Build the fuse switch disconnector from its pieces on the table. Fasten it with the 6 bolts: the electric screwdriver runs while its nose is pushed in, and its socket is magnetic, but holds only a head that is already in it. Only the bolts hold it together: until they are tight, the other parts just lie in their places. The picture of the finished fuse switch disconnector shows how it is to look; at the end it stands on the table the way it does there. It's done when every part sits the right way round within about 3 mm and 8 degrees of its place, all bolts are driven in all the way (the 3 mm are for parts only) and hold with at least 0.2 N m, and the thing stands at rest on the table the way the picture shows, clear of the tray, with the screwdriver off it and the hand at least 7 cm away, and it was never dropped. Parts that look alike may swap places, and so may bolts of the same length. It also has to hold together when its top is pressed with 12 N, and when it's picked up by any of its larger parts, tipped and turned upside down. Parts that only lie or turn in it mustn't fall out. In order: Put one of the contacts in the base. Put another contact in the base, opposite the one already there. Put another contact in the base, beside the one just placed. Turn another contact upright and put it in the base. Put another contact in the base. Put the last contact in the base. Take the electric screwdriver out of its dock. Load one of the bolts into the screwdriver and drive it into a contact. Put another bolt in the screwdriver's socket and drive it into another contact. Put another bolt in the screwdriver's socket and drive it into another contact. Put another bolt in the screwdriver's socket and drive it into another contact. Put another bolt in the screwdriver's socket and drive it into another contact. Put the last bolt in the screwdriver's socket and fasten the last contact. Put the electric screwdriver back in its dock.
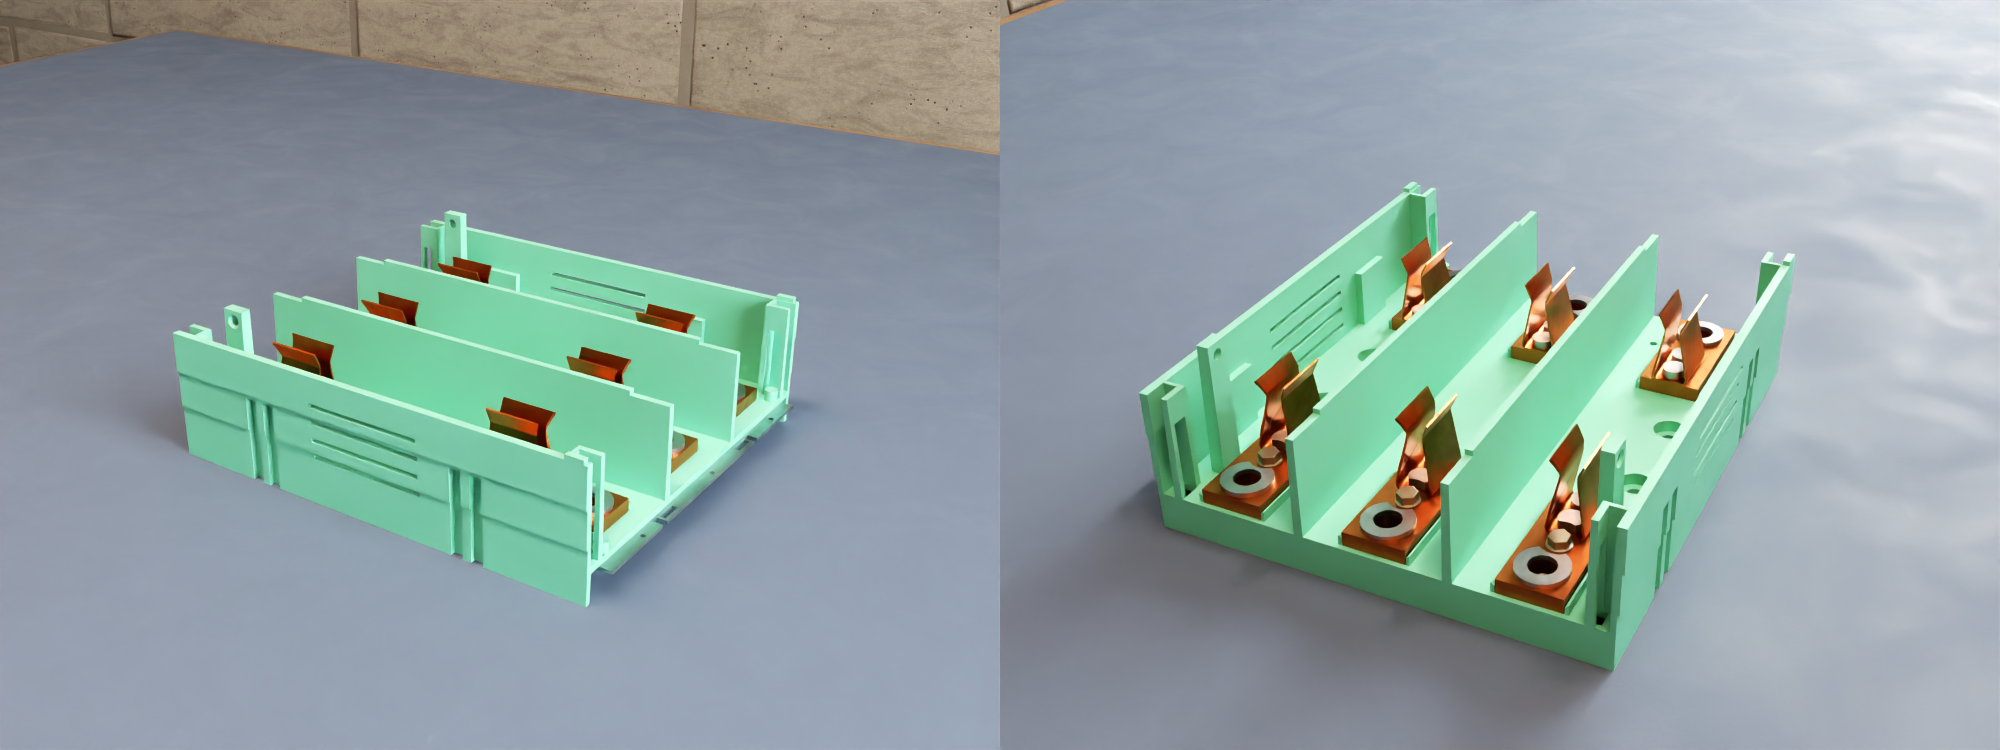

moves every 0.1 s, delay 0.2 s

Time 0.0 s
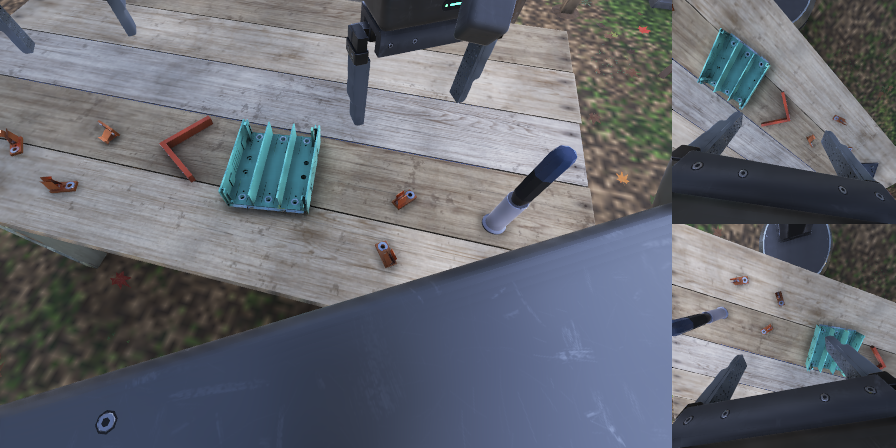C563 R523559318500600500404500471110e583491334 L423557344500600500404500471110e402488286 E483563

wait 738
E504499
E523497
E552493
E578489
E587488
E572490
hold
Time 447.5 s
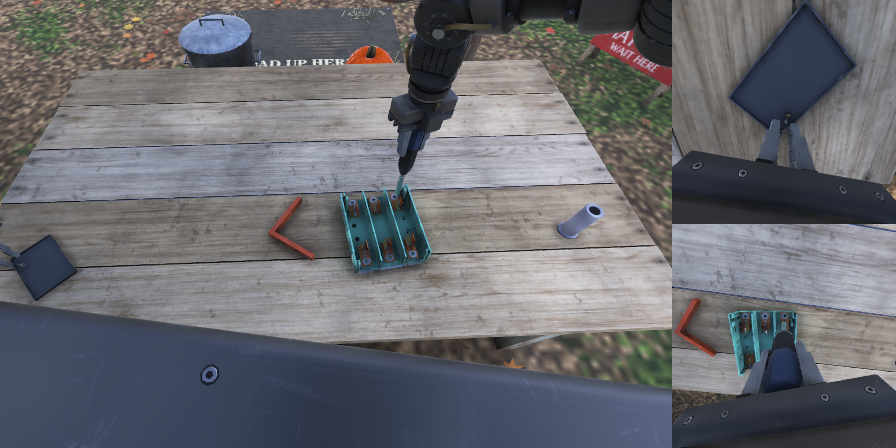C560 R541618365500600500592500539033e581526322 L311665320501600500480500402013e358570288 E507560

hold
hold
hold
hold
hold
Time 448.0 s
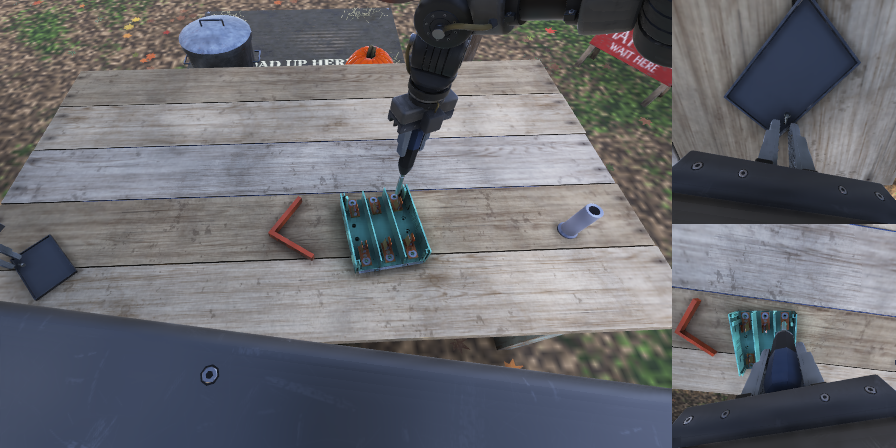C560 R541618365500600500592500539033e581526323 L311666320500600500480500402013e358571288 E507560

hold
hold
hold
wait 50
R501500499 L502500500500500500487
R502504499 L505499499
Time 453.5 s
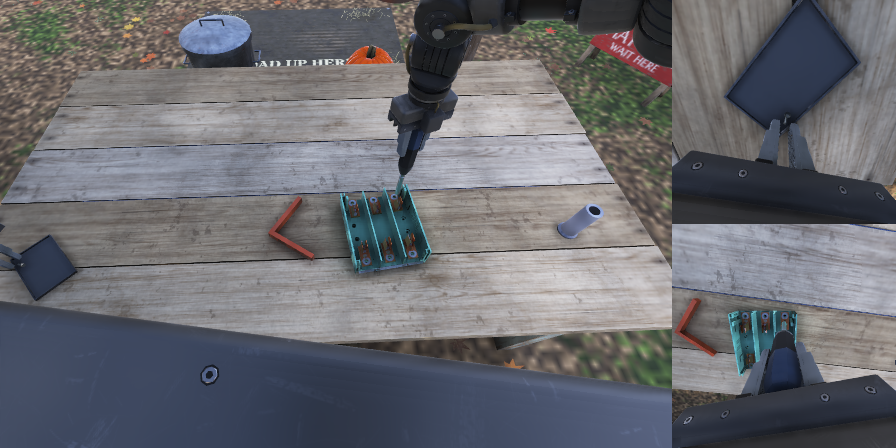C560 R541618365500600500592500539033e581526323 L311666320500600500480500402013e358571288 E507560

R502507499 L508499497
R502509499 L509500496
R500508499 L508501497
R500507499 L506502498
R500505500 L502503499
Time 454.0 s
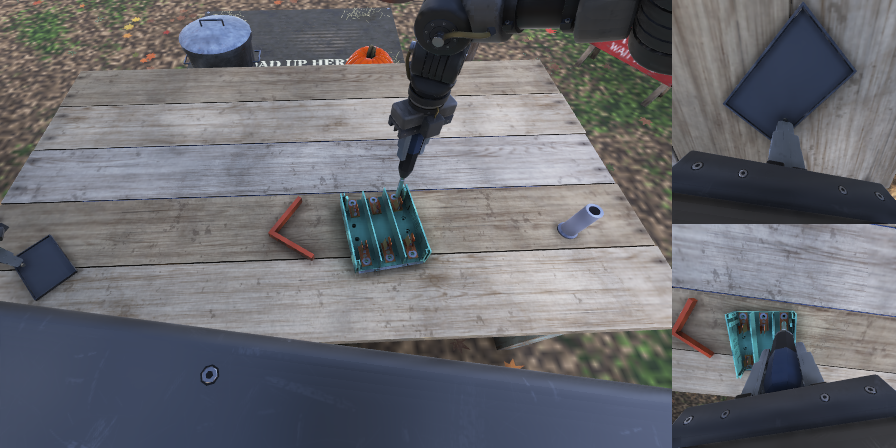C560 R542621365500600500592500539033e581528323 L313666319500600500480500402000e355569283 E507560

R502503500 L501503500
L502502500
R500499499 L506501499
R499499498 L509500497
R500499498 L512500497
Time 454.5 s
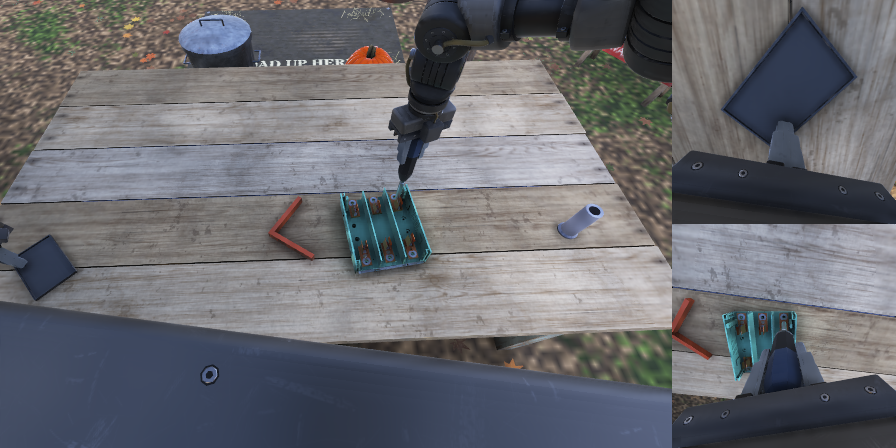C560 R542624365499600500592501539033e582529323 L315668319500600500480500402000e354568282 E507560

R501499499 L511500497
R501500500 L512500497
R500501500 L512500497
R499500500500500499500 L512500497
R499499500 L510499498
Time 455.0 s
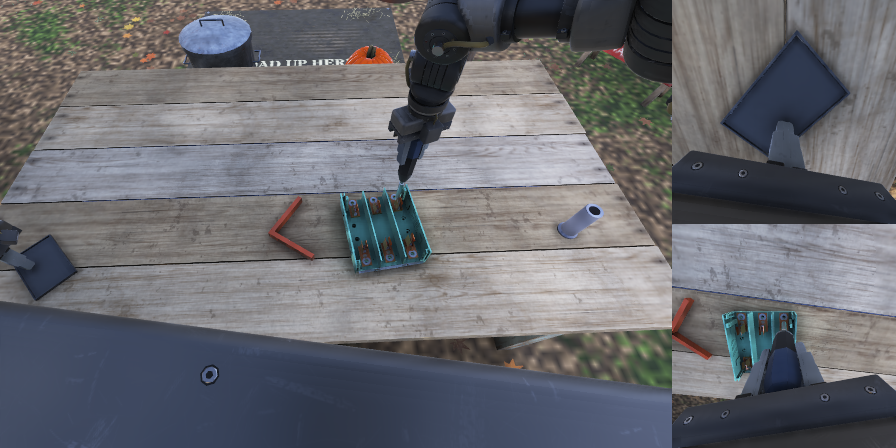C560 R542624364500600500592500539033e582530323 L320668318500600500480500402000e352566277 E507560

R500499500 L505496498
L499494499500500500514
L492496502500500500513
L488499503
hold
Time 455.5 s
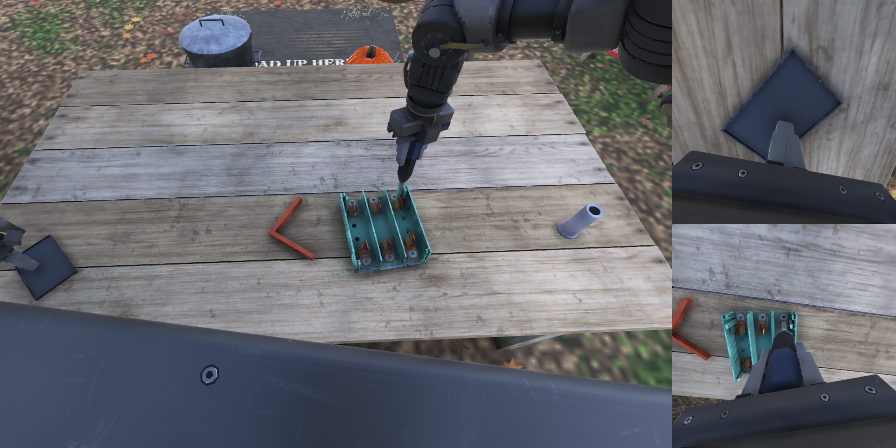C560 R542625364500600500592500539033e581530324 L323667317500600500480500402000e350563274 E507560

hold
L499500499
L500499499
hold
hold
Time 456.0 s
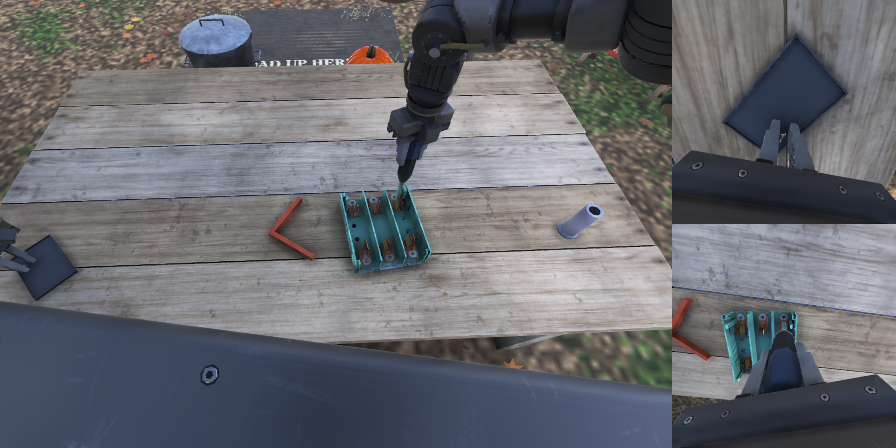C560 R542625364500600500592500539033e581530324 L320667318500600500480500402013e351565276 E507560

hold
hold
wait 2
Re506516502 Le502513496
hold
hold
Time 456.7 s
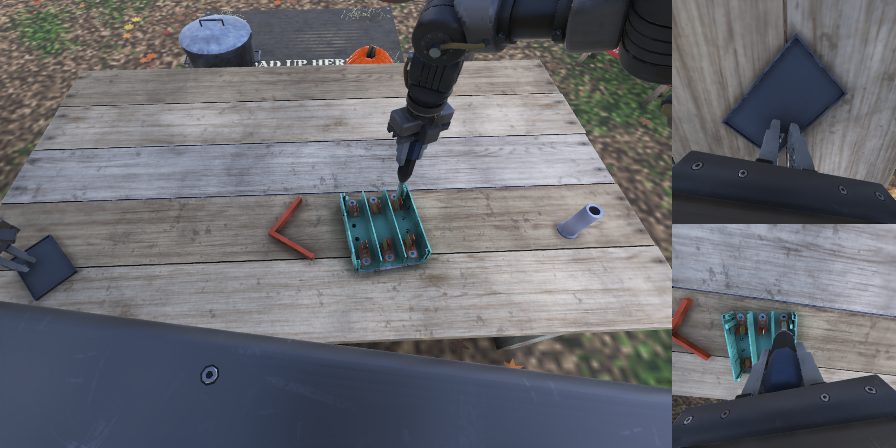C560 R542625364500600500592500539033e581530324 L320667318500600500480500402013e351565276 E507560

hold
hold
hold
hold
hold
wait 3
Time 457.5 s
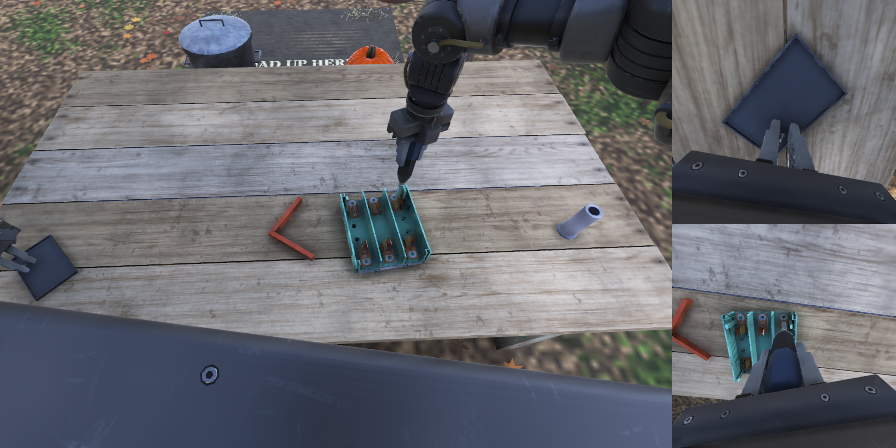C560 R542625364500600500592500539033e583535324 L320667318500600500480500402013e352568275 E507560

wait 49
R500501499
R500503499
R500503499
R501501500
hold
hold
hold
R501501500
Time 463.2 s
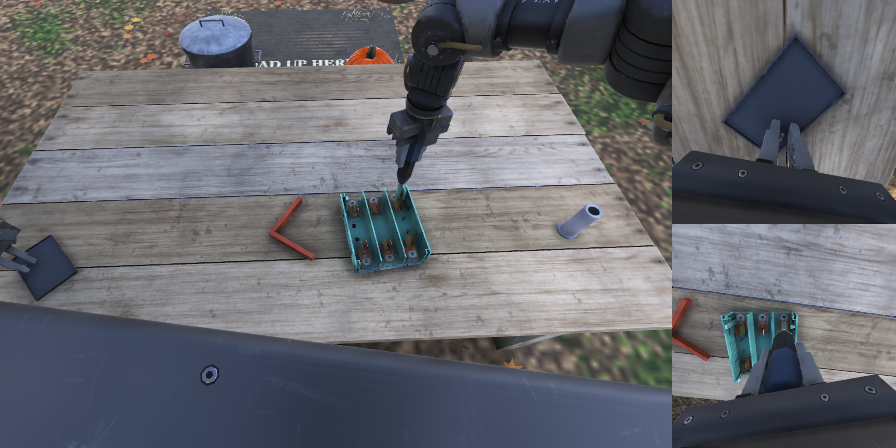C560 R542626365500600500592500539033e583536324 L320667318500600500480500402013e352569275 E507560

R501503500
L500500500500500500487
R500503500 L494500501
R500503500 L487499502500499500500
R501504500 L483500503
R501504500 L482501503
R501504500 L488503503
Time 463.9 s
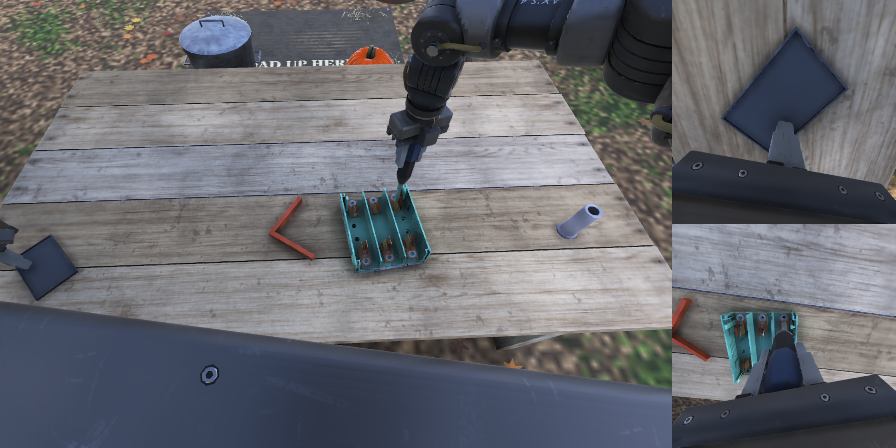C560 R542627365500600500592500539033e582536325 L319667318500600500480500402000e353570277 E507560

L494503502
R501504500 L499504501
L500504500
R501504499
R501504500 L501502500
